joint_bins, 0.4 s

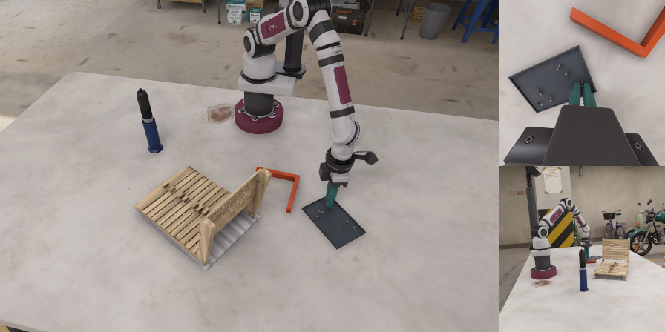R joints -38 48 95 -11 43 103, 343 267 17, 0 -1 -100, -97 -25 1, 6. Camera 993 191 765, -69 -16 -70, -22 98 -1

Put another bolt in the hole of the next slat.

128 130 127 128 128 128 68
